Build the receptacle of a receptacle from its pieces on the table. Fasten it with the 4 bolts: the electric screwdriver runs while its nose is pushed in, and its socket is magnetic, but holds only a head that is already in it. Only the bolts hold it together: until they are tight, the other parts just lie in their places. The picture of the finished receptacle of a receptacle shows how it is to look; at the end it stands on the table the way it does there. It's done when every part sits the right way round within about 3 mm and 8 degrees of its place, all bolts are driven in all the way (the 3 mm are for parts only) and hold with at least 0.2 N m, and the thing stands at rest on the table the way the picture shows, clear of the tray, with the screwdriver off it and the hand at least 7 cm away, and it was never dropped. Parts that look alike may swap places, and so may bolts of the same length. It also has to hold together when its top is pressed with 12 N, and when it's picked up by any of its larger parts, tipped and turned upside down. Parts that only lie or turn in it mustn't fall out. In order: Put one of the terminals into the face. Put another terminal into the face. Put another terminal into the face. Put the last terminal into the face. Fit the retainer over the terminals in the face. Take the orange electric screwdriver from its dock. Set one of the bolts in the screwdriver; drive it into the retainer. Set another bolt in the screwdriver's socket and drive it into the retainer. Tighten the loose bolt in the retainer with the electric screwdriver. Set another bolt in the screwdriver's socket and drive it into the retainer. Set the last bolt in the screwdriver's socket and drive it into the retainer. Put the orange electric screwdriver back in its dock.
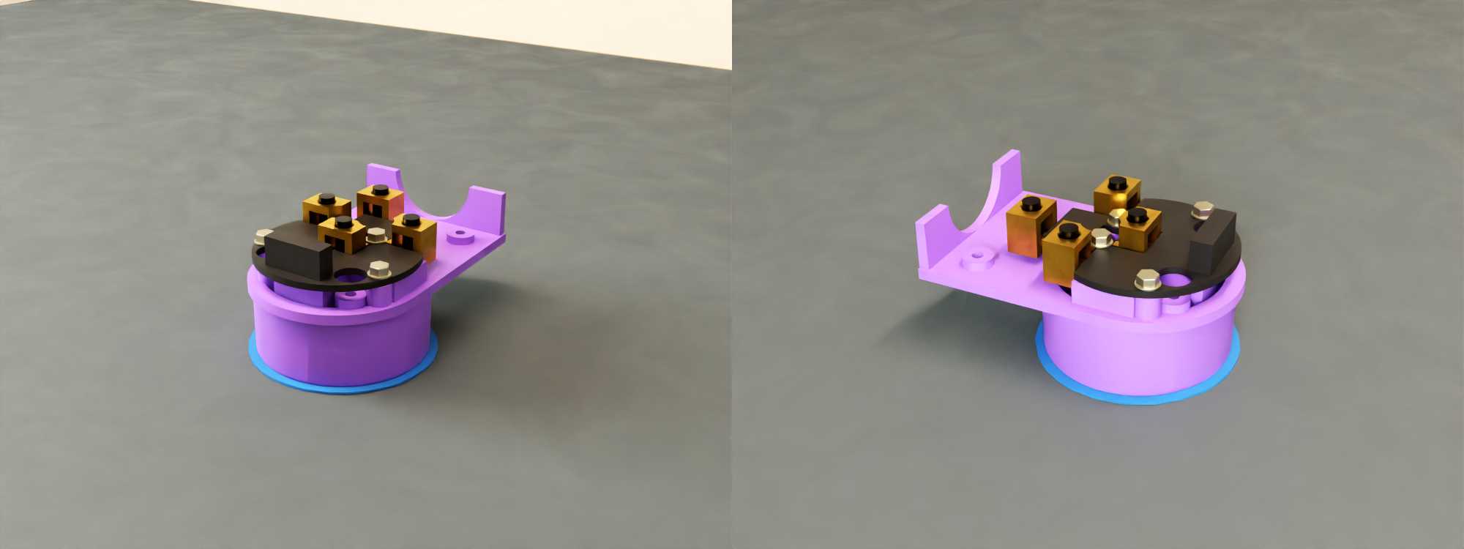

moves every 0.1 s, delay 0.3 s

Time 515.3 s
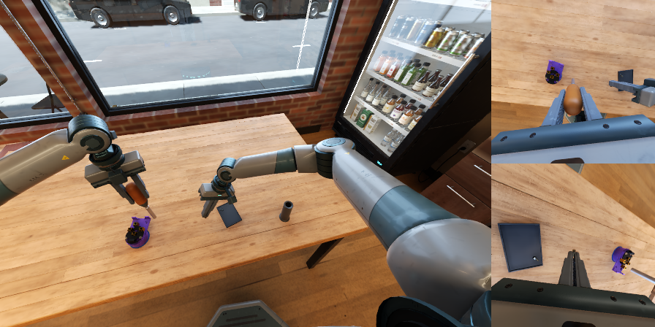C546 R455677346453586481417450474003e565591341 L412629336500600501588500548035e350578281

R457494490459530513500
R457493489456527513500
R457493488455524512500
R457492487453521512500e463542464
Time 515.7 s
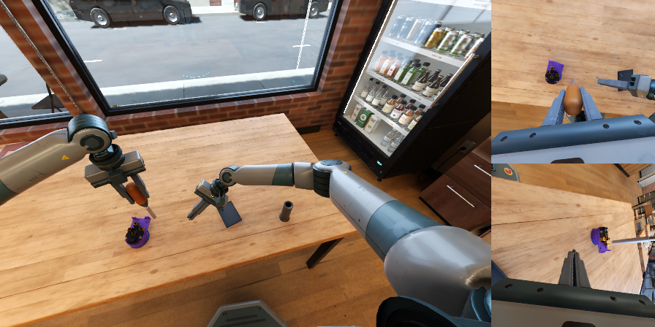C546 R440676343431567473428437530003e564605334 L412629336500600501588500548035e350578281

R458492488453518511500
R461492489455514510500
R466493491460510508500
R474495492470507506500
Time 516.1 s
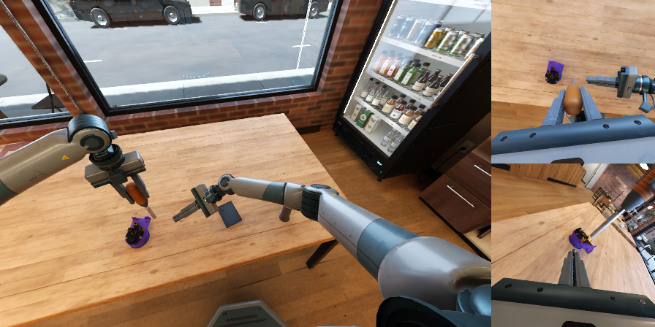C546 R426674340415541468451456575003e556621323 L412629336500600501588500548035e350578281

R483496494480504504500
hold
R497498498496501501500 L502498499
hold
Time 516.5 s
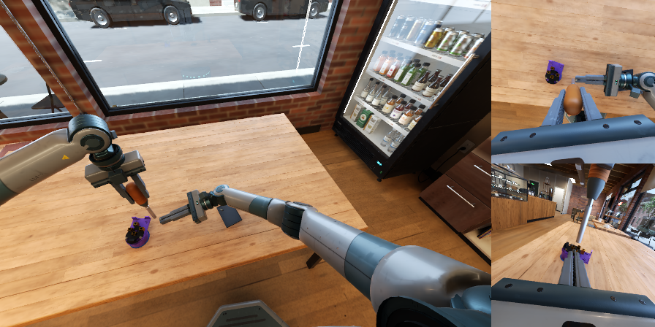C546 R414672337407516466465492593003e541629314 L412629337500600501588500548035e350578281

hold
hold
L501498499
hold
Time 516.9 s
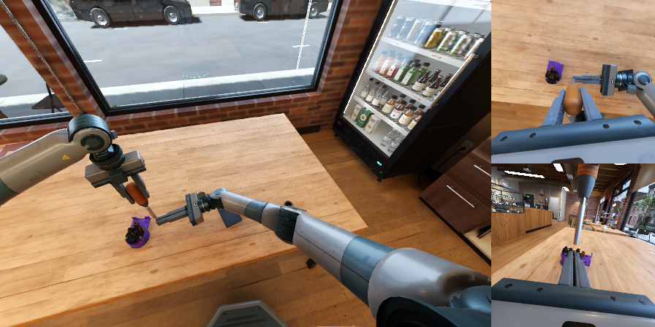C546 R411672336406511467467500594003e537630312 L412629337500600501588500548035e350578281

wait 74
L501499499
L501501498
L501504498
L501507498
L501509498
R502498499 L501510499
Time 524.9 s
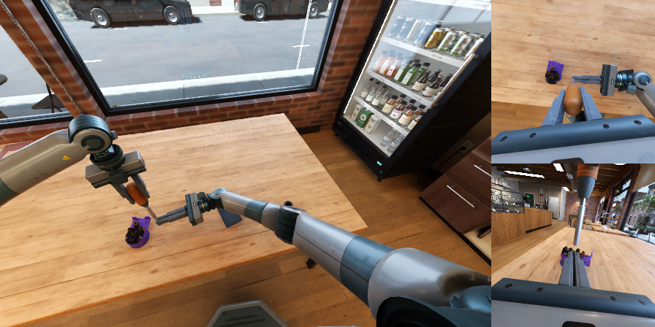C546 R411672336406511467467500594003e537630312 L412630336500600500588500548035e350578281

L501511499
L502511499
hold
L501504498
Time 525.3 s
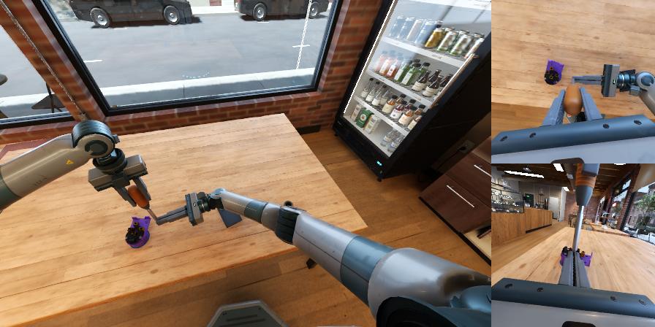C546 R412672337406512467467500594003e537630312 L412633336500600501588500548035e350579280

L501501498
hold
L502502499
hold
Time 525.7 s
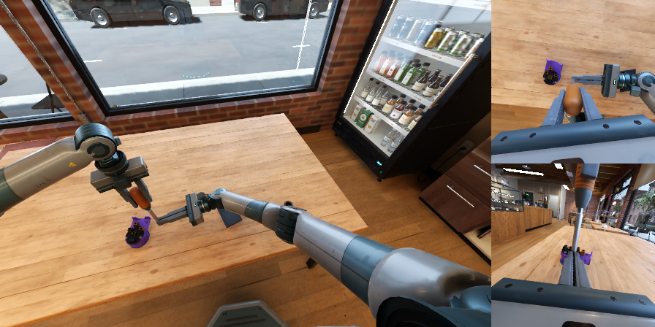C546 R412673337406513467467500594003e538629312 L412635336500600500588500548035e350580280

L501502499
hold
L502502499
L502502499
